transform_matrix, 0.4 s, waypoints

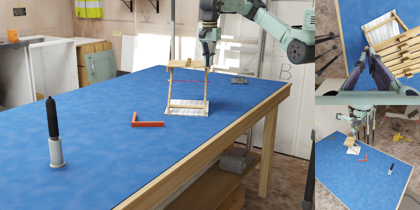R 570 205 227, 0 -3 -100, 100 3 -1, 5. Base. Camera -122 1554 529, 56 -77 -32, -81 -58 -1
matrix: -0.033 0.999 -0.005 0.570 0.999 0.033 -0.030 0.205 -0.029 -0.006 -1.000 0.227; gripper: 0.005
base: 0.000 0.000 0.000

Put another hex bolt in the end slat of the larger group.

matrix: 0.558 0.830 -0.023 0.565 0.829 -0.558 -0.020 0.207 -0.030 -0.008 -1.000 0.225; gripper: 0.000
